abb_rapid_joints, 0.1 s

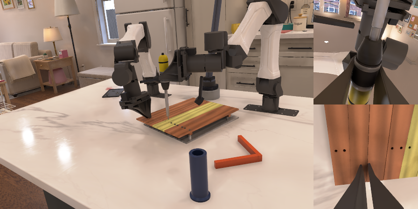R joints 30 42 63 69 80 31, 413 -38 53, 0 20 -98, 1 98 20, 8. L joints 17 -1 133 -43 34 0, 411 48 204, 30 -95 0, 95 30 1, 31. Camera 1110 585 411, -73 -60 -32, -61 79 -10
T_ROB_R: MoveAbsJ [29.8,42.4,62.9,68.9,80.0,30.6], vmax, fine, tool0;
T_ROB_R: g_MoveTo 8.3;
T_ROB_L: MoveAbsJ [16.7,-0.7,133.3,-42.9,34.3,-0.4], vmax, fine, tool0;
T_ROB_L: g_MoveTo 31.5;

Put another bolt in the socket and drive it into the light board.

T_ROB_R: g_MoveTo 8.4;
T_ROB_L: MoveAbsJ [16.7,0.0,134.1,-44.3,34.3,-0.4], vmax, fine, tool0;
T_ROB_L: g_MoveTo 26.5;
